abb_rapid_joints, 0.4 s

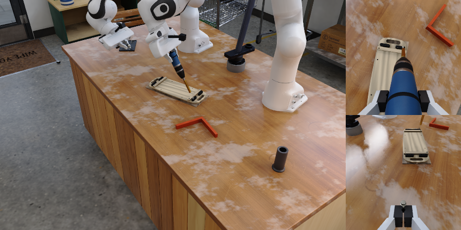R joints -15 24 -3 126 45 85 23, 484 -348 133, -34 83 -45, 93 37 -1, 2. L joints 46 17 -1 112 -11 81 -9, 435 35 212, -20 49 -85, 87 49 8, 37. Camera 1173 1180 917, -43 -67 -60, -84 55 -2
T_ROB_R: MoveAbsJ [-14.9,24.2,-2.5,125.5,44.6,84.9,22.9], vmax, fine, tool0;
T_ROB_R: g_MoveTo 1.8;
T_ROB_L: MoveAbsJ [46.0,17.0,-0.7,112.3,-11.2,81.0,-9.2], vmax, fine, tool0;
T_ROB_L: g_MoveTo 36.8;

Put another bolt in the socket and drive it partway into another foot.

T_ROB_R: MoveAbsJ [-15.4,32.8,5.6,120.7,60.2,85.5,25.2], vmax, fine, tool0;
T_ROB_R: g_MoveTo 0.0;
T_ROB_L: MoveAbsJ [45.0,14.7,-0.3,104.7,-6.2,80.0,-6.8], vmax, fine, tool0;
T_ROB_L: g_MoveTo 0.0;
